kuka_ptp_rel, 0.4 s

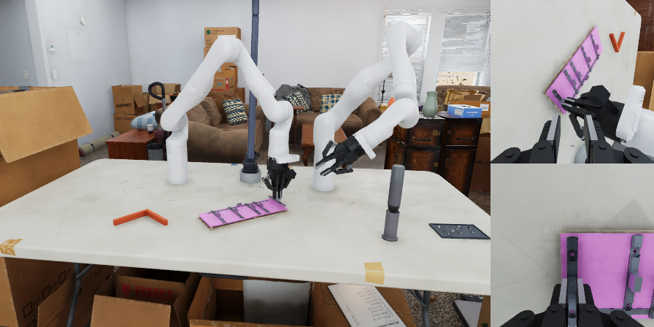R joints 64 46 4 86 -4 48 -22, 315 140 59, 0 0 -100, 59 -80 0, 7. L joints -63 39 -42 116 -26 59 41, 382 300 189, 0 -79 -61, 0 -61 79, 24. Camera 1583 190 542, -95 -13 -28, -13 99 0

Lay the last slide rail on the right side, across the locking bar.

R: PTP_REL {A1 0.06, A2 0.67, A3 -0.06, A4 -0.06, A5 0.02, A6 -0.36, A7 0.01}
R: GRIP(0.0)
